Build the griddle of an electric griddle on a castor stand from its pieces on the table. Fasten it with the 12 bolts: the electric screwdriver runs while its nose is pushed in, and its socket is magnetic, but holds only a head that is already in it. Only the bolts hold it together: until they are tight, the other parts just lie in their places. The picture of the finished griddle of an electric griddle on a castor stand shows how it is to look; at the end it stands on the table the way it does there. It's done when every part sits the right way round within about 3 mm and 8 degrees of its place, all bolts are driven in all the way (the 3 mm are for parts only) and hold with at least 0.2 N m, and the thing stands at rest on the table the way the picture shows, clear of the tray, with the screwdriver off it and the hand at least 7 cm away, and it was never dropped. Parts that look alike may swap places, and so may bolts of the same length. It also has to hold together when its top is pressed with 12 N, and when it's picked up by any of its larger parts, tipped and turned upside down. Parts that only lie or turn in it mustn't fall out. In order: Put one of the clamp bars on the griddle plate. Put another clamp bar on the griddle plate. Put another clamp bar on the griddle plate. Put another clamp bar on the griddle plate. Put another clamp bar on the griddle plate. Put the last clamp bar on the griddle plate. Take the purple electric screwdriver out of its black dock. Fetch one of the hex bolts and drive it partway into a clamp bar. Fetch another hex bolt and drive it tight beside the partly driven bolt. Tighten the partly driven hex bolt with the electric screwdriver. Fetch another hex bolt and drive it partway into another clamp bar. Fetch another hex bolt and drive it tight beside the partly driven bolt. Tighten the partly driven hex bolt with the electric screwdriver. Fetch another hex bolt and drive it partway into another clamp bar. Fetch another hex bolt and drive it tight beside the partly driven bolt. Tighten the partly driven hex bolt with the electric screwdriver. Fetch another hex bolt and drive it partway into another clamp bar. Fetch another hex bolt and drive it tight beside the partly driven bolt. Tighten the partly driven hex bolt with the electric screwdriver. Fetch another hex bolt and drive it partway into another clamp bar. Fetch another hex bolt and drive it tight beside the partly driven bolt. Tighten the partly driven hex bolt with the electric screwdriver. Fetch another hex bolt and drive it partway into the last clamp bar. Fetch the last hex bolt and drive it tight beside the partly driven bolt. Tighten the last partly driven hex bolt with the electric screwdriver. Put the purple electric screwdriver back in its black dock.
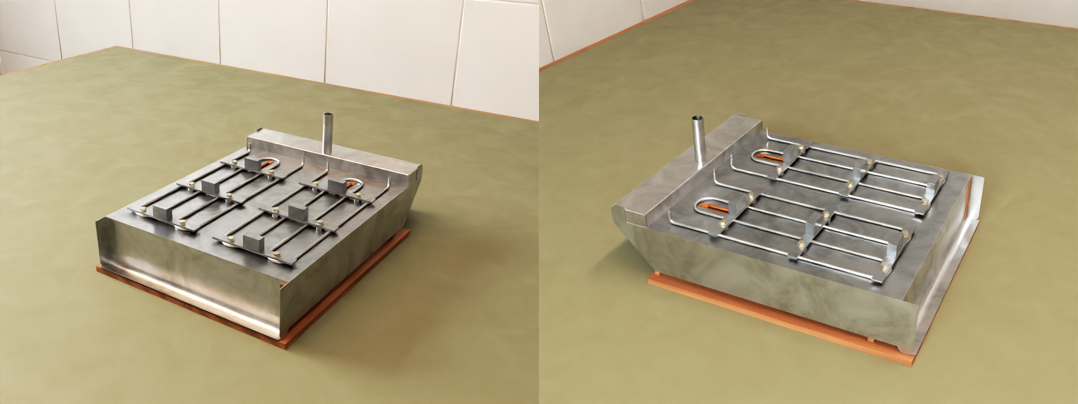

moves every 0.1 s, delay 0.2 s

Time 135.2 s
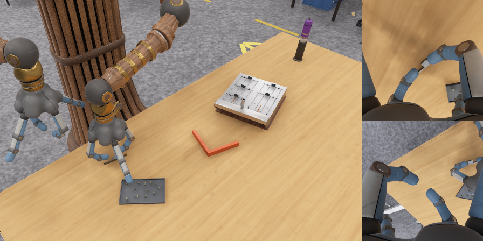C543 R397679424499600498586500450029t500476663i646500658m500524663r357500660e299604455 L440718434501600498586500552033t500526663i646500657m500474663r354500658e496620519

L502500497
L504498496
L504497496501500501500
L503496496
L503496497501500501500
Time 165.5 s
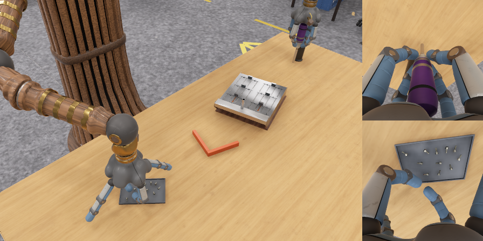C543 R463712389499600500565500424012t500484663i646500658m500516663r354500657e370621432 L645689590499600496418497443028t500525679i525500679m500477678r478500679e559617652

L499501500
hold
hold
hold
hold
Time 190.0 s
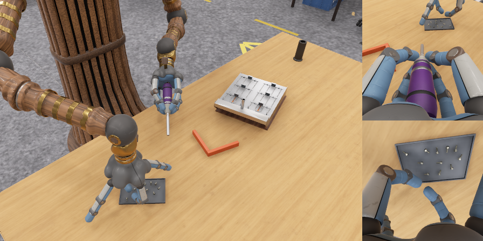C543 R463712389499600500565500424012t500484663i646500658m500516663r354500657e370622432 L489695473503540409428438470022t500521677i522499678m500479677r481499678e496679640

R503512505 Lt501484490
R502510505 Lt501484490
R500507504 Lt501484490
R500504502 Lt501484491
R500501501 Lt501484491
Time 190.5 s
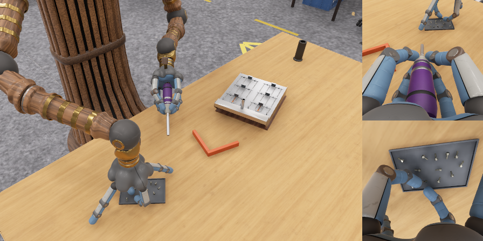C543 R464718391499600500565501424012t500484663i646500658m500516663r354500657e372625433 L489695473503540409428438470022t500521677i522499678m500479677r481499678e496679640

Lt501484491
Lt501484491
Lt501484491
Lt501484491
Lt501484491
R500500501 Lt501484491
R500501502m500501501 Lt501484491
Lt501484491
Lt501484491
R500500501m500502502 Lt501484491
Lt501484491
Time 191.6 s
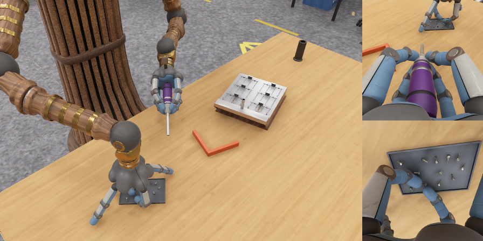C543 R465720391500600500565500424011t500484663i646500658m500515662r354500657e372626434 L489695473503540409428438470022t500521677i522499678m500479677r481499678e496679640

Lt501484491
Rt500505500m500497501 Lt501484491
Rm500496501 Lt501484491
R499500501t500505500m500496501 Lt501484491
Rt500505500m500496500 Lt501484491
Rt500505500m500496500 Lt501484491
Rt500502500m500498500 Lt501484491
Rt500501499i498500502m500497498r502500501 Lt501484491
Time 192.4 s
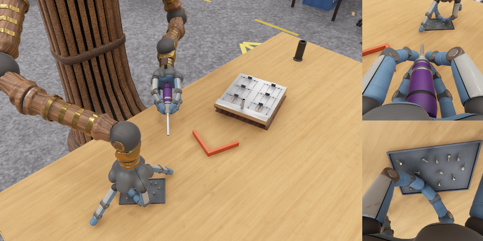C543 R464720391500600500565500424000t500491663i646500658m500510662r354500657e372626434 L489695473503540409428438470022t500521677i522499678m500479677r481499678e496679640

Rt500502498i492500506m500495497r505500505 Lt501484491
Rr508500506 Lt501484491
Ri492500506r508500506 Lt501484491
Ri493500505r508500506 Lt501484491
Ri493500505r508500506 Lt501484491
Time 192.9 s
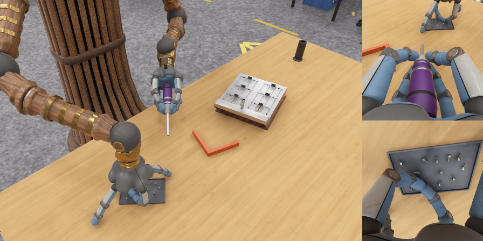C543 R464720391499600500565500424000t500493662i638500664m500508662r360500663e372626434 L489695473503540409428438470022t500521677i522499678m500479677r481499678e496679640

Ri493500505r507500505 Lt501484491
Ri493500505r507500505 Lt501484491
R500497502t500501499i495500503m500498498r504500503 Lt501484491
R500495502i497500502r502500501 Lt501484491
R499491500i499500501 Lt501484491
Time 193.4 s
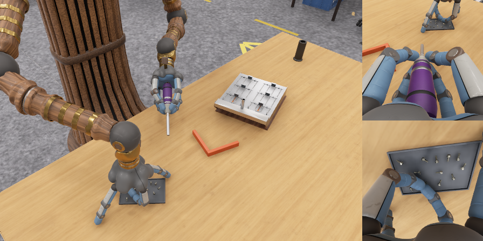C543 R464720391500600500565500424000t500493662i633500667m500508662r368500668e372626434 L489695473503540409428438470022t500521677i522499678m500479677r481499678e496679640

R499488499i501500499r498500499 Lt501484491
R498486497i501500499r498500498e500491496 Lt501484491
R497486497i501500499 Lt501484491
R497489497r499500499 Lt501484491
R498493499 Lt501484491
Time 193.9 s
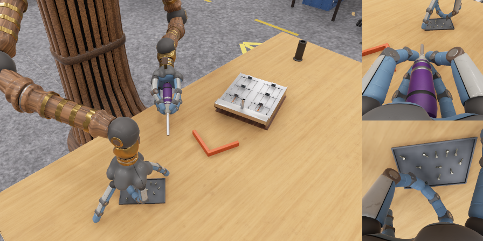C543 R464715390500600500565500424000t500493662i632500668m500508662r368500668e371623433 L489695473503540409428438470022t500521677i522499678m500479677r481499678e496679640

Lt501484491
Lt501484491
Ri501500500 Lt501484491
Lt501484491
Lt501484491
Lt501484491
R500499503500497500500 Lt501484491
R501499506500494500500 Lt501484491
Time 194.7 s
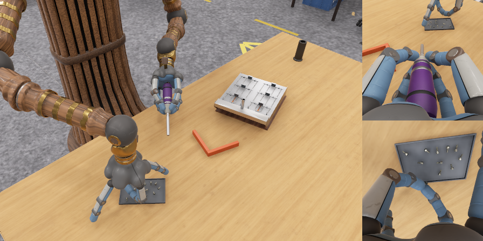C543 R463713389499600500565500424000t500493662i633500668m500508662r367500667e370622432 L489695473503540409428438470022t500521677i522499678m500479677r481499678e496679640

R503500511500490500500 Lt501484491
R504501516500484500500 Lt501484491
R505501520500478500500e501497499 Lt501484491
R506500522500475500500 Lt501484491
R506500523500474500500 Lt501484491
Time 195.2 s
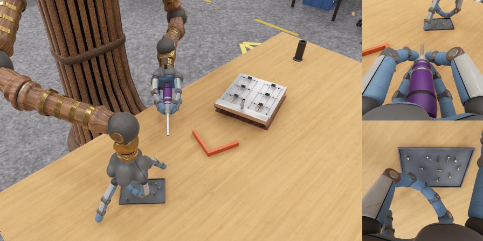C543 R464713393499600500576501435000t500493662i633500668m500508662r367500667e370622432 L489695473503540409428438470022t500521677i522499678m500479677r481499678e496679640

R506502523500475500500 Lt501484491
R506502522500476500500e503497499 Lt501484491
R506502523501476500500 Lt501484490m502530480
R505504520501479500500 Lt501484490
R504508516500484500500 Lt501484490
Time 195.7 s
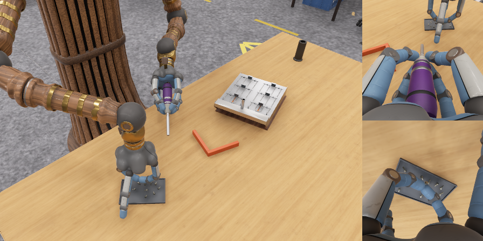C543 R468714405500600500598500478000t500493662i633500668m500508662r367500667e370620431 L489695473503540409428438470022t500521677i522499678m500479677r481499678e496679640

R503509510500490500500 Lt501484491
R501509506500495500500 Lt501484491
R500506503 Lt501484491
R500503502 Lt501484490
Lt501484490
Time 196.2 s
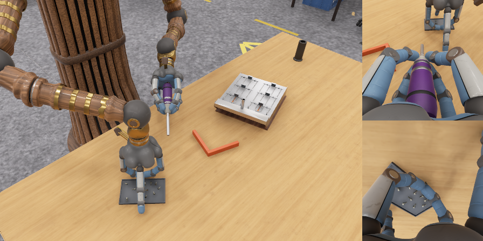C543 R470719411499600500600501505000t500493662i633500668m500508662r367500667e371622432 L489695473503540409428438470022t500521677i522499678m500479677r481499678e496679640

R500500501 Lt501484490
Lt501484491
Lt501484491
Lt501484491
Rt500501500m500498499 Lt501484490
Rt500501500m500499500 Lt501484490
Rt500499500m500501500 Lt501484490
Rt500498500m500502500 Lt501484491
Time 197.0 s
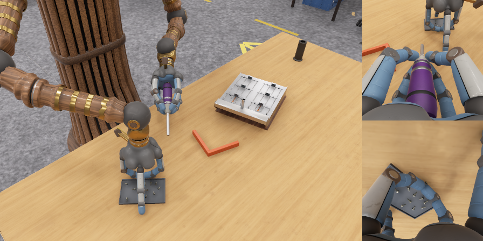C543 R470720412499600500600501505000t500493662i634500668m500508662r367500667e371622432 L489695473503540409428438470022t500521677i522499678m500479677r481499678e496679640

Rt500497500m500503500 Lt501484491
Rt500497500m500503500 Lt501484491
Rt500494500i502500498m500506500r498500498 Lt501484490
Rt500494500i506500496r493500495 Lt501484490
Ri511500491m500505500r492500494 Lt501484490
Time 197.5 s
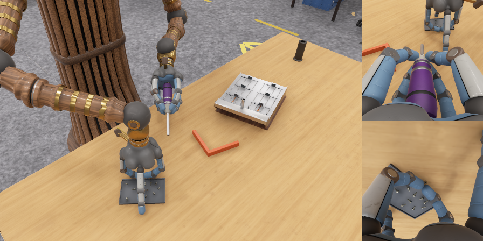C543 R470720412499600500600501505002t500489662i634500667m500511662r367500667e371622432 L489695473503540409428438470022t500521677i522499678m500479677r481499678e496679640

Ri510500491m500502501r490500492 Lt501484491
Ri505500495 Lt501484491
Lt501484491
Lt501484491
Lt501484490
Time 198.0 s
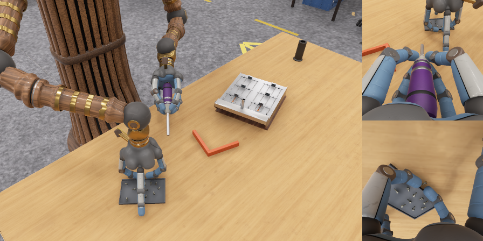C543 R470720412499600500600501505012t500484662i641500662m500516663r356500659e371622432 L489695473503540409428438470022t500521677i522499678m500479677r481499678e496679640

R500498502i505500496e503497498 Lt501484490
R500494501 Lt501484490
R500490500 Lt501484491
R500487499i504500496 Lt501484491
R500485498 Lt501484491
R500487497 Lt501484491
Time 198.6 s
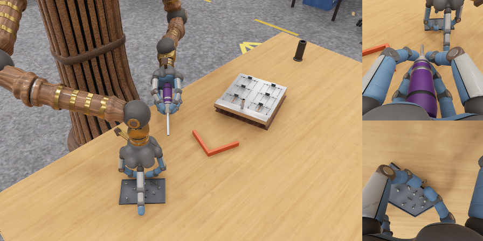C543 R470718411499600500600501505012t500484662i644500660m500516663r355500658e371621431 L489695473503540409428438470022t500521677i522499678m500479677r481499678e496679640

R499491498i504500496 Lt501484491
Lt501484491
Lt501484491
R500499502 Lt501484490
Lt501484490
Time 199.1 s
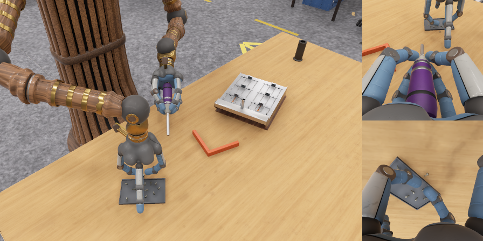C543 R470713410500600500600500505012t500484662i643500660m500516663r355500658e370618430 L489695473503540409428438470022t500521677i522499678m500479677r481499678e496679640

Lt501484491
Lt501484491
Lt501484491i468500479
Lt501484491
Lt501484491
Lt501484491
Lt501484491
Lt501484491
Lt501484491i468499479
Lt501484491e510496498
Lt501484491e520492497
Lt501484491e524491496
R500499501 Lt501484491e525491496
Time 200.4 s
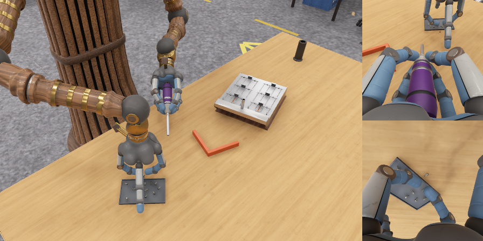C543 R470713410499600500600501505012t500484662i643500660m500516663r355500658e370618430 L489695473503540409428438470022t500521677i522500678m500479677r481499678e498679640

Lt501484491e526490495
Lt501484491e525489494
Lt501484491e525488494
Lt501484491e525488493
Lt501484491e522490493
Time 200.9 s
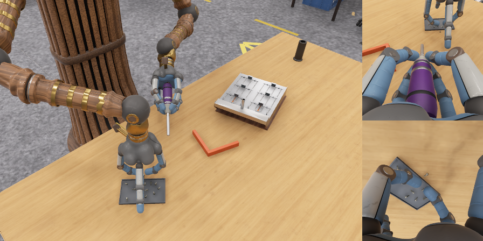C543 R470713410499600500600501505012t500484662i643500660m500516663r355500658e370618430 L489695473503540409428438470022t500521677i522499678m500479677r481499678e511673638

Lt501484491e513493495
Lt501484491
Lt501484491
Lt501484491
Lt501484491
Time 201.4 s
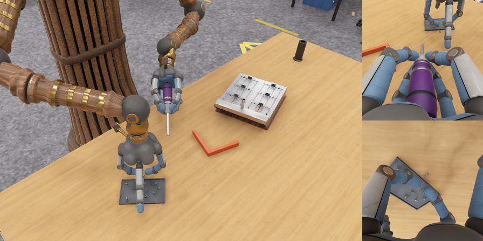C543 R470713410499600500600501505012t500484662i643500660m500516663r355500658e370618430 L489695473503540409428438470022t500521677i522499678m500479677r481499678e519669636

Lt501484491
Lt501484491
Lt501484491
Lt501484491
R499498501500499500500 L499499501t501484491
R498498500500495500500 L498499499t501484491
R497497499500489500500 L495500496t501484491e490507495
R495497496500480500500 L491501492t501484491e479514492
R492496493500471500500 L488502487t501484491e472518488
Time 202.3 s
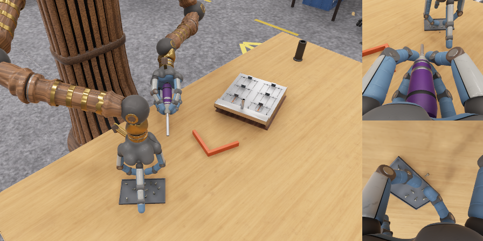C543 R469713410499600500599501510012t500484662i643500660m500516663r355500658e370618430 L488695472503540408428438470022t500521677i522499678m500479677r481499678e519670636

R490495491500466499500 L484503482500499500500t501484491m501530480e463520484
R490494492500463499500 L482505479t501484491e457521481
R490495492500462500500 L482505479t501484491
R491495491500462500500e499486495 L483505479t501484491
R491495492499464500500 L483504479t501484491
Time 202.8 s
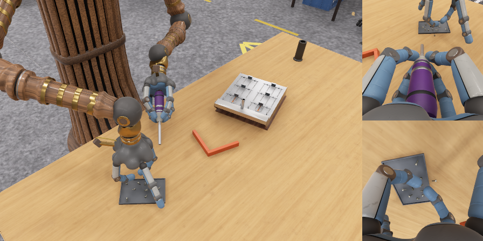C543 R465711406500600500576500565012t500484662i643500660m500516663r355500658e367612428 L480698462503540408428438470022t500521677i522499678m500479677r481499678e501679630

R490495493500465500500 L483504479t501484491
R490495492500464500500 L483505481t501484491
R490494491500463500500e498489497 L484507483t501484491
R490494491500462500500 L488507488t501484491
R490494491499462500500 L493506494t501484491
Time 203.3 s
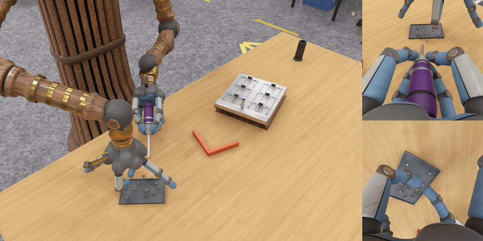C543 R459709400500600500516500599012t500484662i643500660m500516663r355500658e364606426 L471701450504540409428438470022t500521677i522499678m500479677r481499678e486685618

R491494492500465500500e498491498 L497504499t501484491
R492495494500468500500 L500503501t501484491
R494496495500477500500 Lt501484491
R496497498500486500500 Lt501484491
R498497499500493500500 Lt501484491
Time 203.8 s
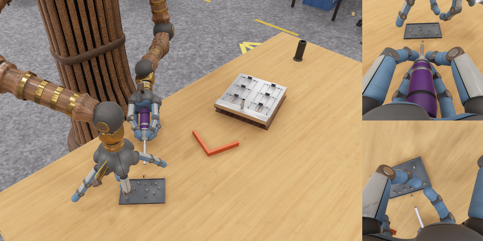C543 R454707396499600500452499587012t500484662i643500660m500516663r355500658e361600425 L469705447504540409428438470022t500521677i522499678m500479677r481499678e480686614

R499498501 Lt501484491
Lt501484491
Lt501484491
Lt501484491
Lt501484490r527497482
Lt501484490
Lt501484491
Lt501484491
Lt501485491
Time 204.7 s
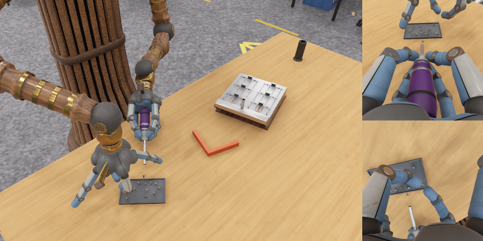C543 R453706395499600501444499583012t500484662i643500660m500516663r355500658e361600425 L468705447504540408428438470022t500521677i522499678m500479677r481499678e480686614

Lt501484491
Lt501484491
Lt501484491
Lt501484491
Lt501484491
Lt501484491
Lt501484491
Lt501484491
Lt501484490m502531479
Lt501484490
Lt501484491
Lt501485491r527498483
Lt501485491
L500499502500499501500t501485491
L499499500500498503500t501484491
L498500499500496506500t501484491
L497501497499493511500t501485491
L497502495499491514500t501484490
L497502494499491515500t501484491
L497502494499491515500t501484491
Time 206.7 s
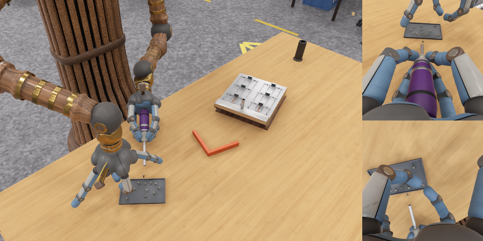C543 R453706395499600501444499583012t500484662i643500660m500516663r355500658e361600425 L468705446505540409436431466022t500521677i522499678m500479677r481499678e476687614

L498501496499492512500t501485491
L498501498500494509500t501485491
L499501499500496507500t501485491e485499495
L500501499500497504500t501484491
L501501498500498502500t501484491
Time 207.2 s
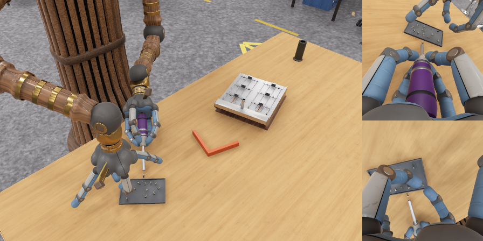C543 R453706395499600501444499583012t500484662i643500660m500516663r355500658e361600425 L467707442509540409459418460022t500521677i522499678m500479677r481499678e468687610

L499502499500500501500t501485491
Lt501485491
Lt501484491i469498480
Lt502484491
Lt502484491
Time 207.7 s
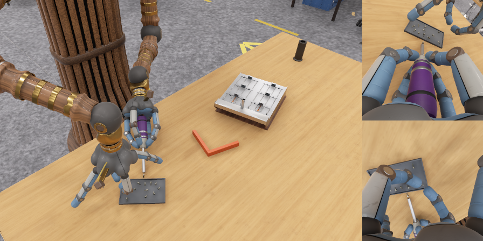C543 R453706395499600501444499583012t500484662i643500660m500516663r355500658e361599425 L467708441510540409466416459022t500521677i522500678m500479677r481500678e465687609

Lt502484491
Lt502484491
Lt502484491
Lt502484491
Lt502484491
L500499501t502484491
L500499500t502484491
L500499499t502484491i468498479m501530479
L500498498t502484491
L500498498t502484491
